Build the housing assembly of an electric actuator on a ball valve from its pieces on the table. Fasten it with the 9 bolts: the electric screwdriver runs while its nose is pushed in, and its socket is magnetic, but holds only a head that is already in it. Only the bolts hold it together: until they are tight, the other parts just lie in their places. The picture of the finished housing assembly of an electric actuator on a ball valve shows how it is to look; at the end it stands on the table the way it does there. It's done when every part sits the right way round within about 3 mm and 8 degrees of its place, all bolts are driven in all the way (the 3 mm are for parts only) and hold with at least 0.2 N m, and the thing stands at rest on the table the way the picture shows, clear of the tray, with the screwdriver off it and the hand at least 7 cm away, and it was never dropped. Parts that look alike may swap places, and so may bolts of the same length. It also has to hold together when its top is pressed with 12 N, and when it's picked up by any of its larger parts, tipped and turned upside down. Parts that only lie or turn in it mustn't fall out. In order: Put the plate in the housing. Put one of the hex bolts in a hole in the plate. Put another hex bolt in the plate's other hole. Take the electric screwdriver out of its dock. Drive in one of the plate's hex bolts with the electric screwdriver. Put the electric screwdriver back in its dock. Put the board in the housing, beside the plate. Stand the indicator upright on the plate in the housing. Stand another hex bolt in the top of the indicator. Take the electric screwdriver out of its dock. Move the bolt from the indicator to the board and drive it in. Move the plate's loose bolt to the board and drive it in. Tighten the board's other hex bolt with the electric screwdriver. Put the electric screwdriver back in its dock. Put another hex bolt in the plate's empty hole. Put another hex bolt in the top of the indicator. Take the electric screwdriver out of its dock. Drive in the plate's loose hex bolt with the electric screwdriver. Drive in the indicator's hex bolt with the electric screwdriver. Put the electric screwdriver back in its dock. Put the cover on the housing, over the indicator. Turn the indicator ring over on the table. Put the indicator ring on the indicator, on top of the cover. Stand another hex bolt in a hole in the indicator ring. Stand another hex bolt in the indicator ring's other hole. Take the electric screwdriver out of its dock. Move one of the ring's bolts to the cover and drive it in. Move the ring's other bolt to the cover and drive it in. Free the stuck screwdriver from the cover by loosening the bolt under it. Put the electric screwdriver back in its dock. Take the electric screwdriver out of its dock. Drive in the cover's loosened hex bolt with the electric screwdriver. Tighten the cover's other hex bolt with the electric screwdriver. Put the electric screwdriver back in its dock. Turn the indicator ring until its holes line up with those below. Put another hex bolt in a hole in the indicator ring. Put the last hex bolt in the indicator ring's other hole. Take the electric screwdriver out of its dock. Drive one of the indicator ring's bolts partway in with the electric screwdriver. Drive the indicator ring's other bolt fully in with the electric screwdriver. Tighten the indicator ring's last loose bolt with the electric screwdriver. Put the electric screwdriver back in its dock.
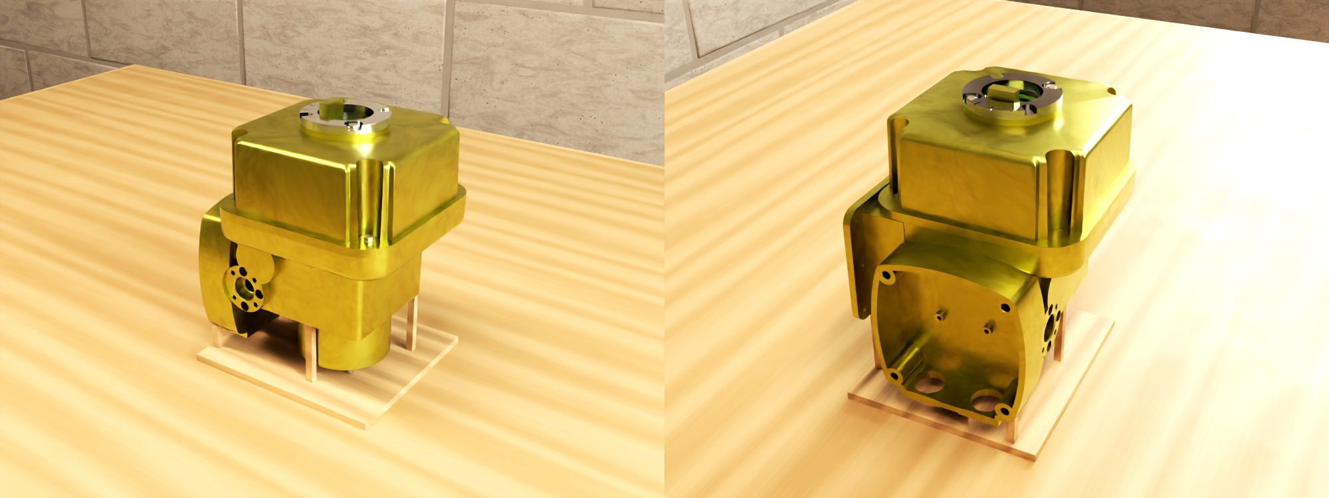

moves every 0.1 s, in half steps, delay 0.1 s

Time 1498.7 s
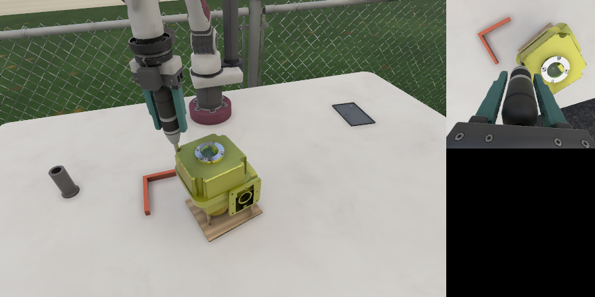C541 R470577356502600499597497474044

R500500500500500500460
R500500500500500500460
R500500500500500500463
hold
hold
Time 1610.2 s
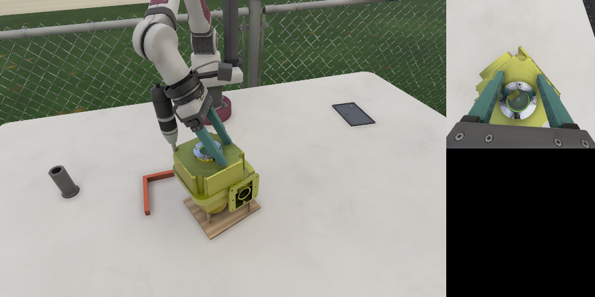C541 R498591351542590492481500402056

hold
hold
hold
hold
hold
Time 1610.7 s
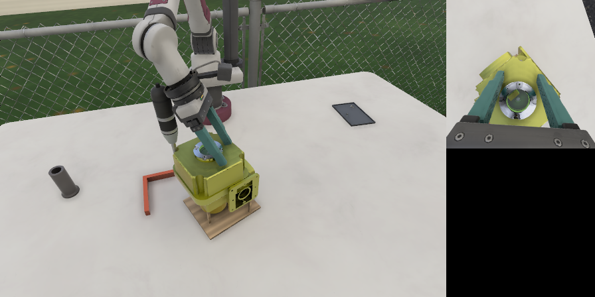C541 R498591351542590492481500402056

hold
hold
hold
R500514500502500499500
R500514500501500497500
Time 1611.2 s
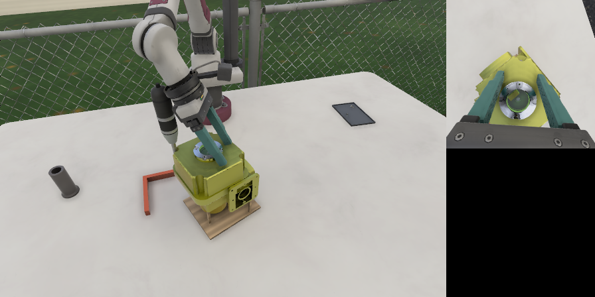C541 R498591351542590492481500402056

R500514500501500497500
hold
R500514500502500499500
hold
hold
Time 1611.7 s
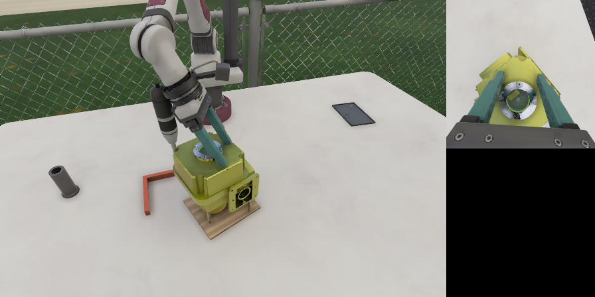C541 R498591351544590492481500402056

hold
hold
hold
hold
hold
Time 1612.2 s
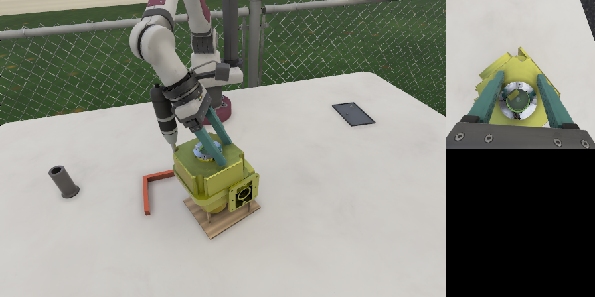C541 R498591351544590492481500402056

hold
hold
hold
hold
hold
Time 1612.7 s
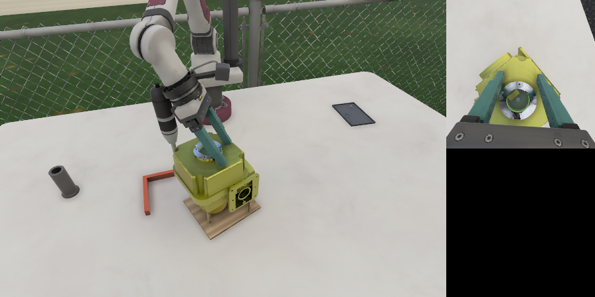C541 R498591351544590492481500402056

hold
hold
hold
hold
hold
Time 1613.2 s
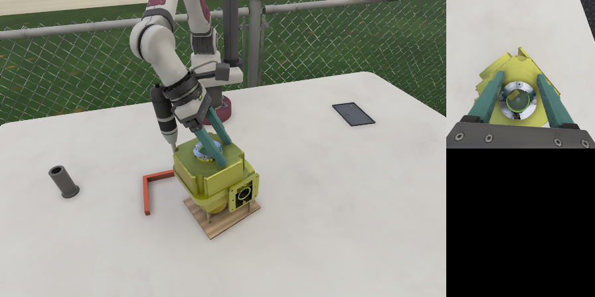C541 R498591351544590492481500402056

hold
hold
hold
hold
hold
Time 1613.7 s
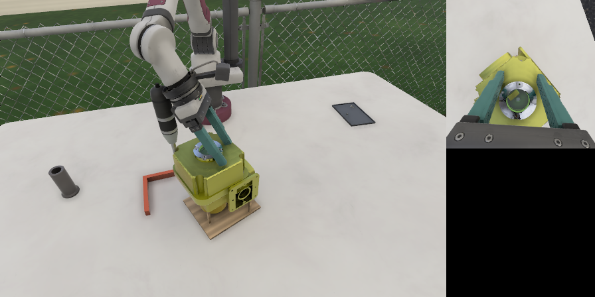C541 R498591351544590492481500402056

hold
hold
hold
hold
hold
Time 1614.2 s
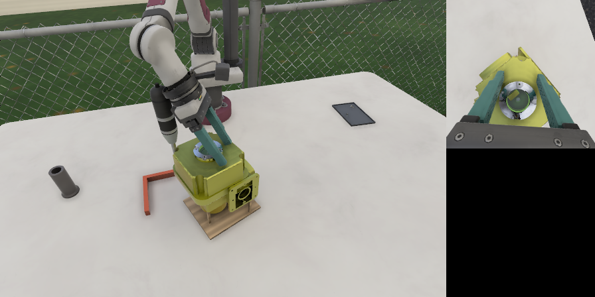C541 R498591351544589492481500402056

hold
hold
hold
hold
hold
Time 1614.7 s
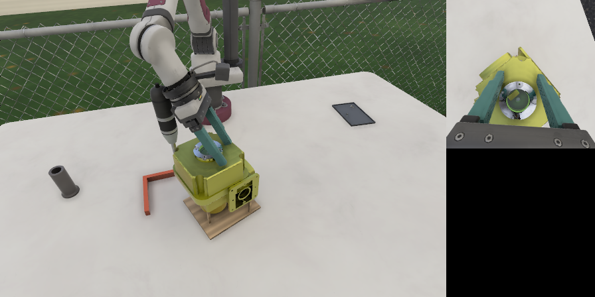C541 R498591351544589492481500402056

hold
hold
hold
hold
hold
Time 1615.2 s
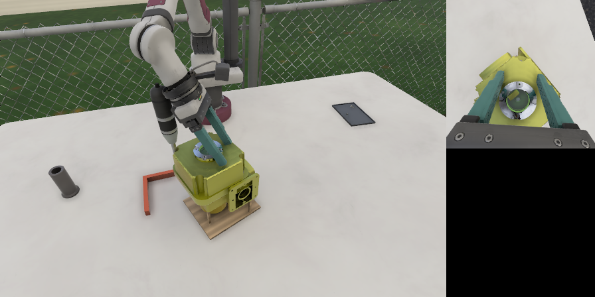C541 R498591351544589492481500402056

hold
hold
hold
hold
hold
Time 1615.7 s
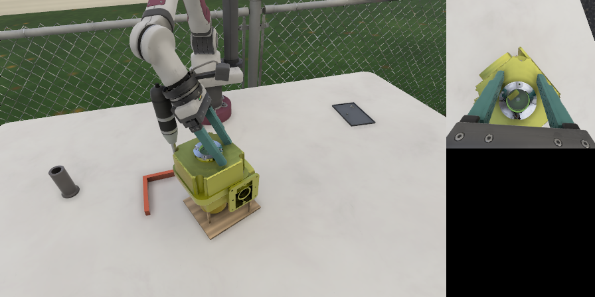C541 R498591351544590492481500402056

hold
hold
hold
hold
hold
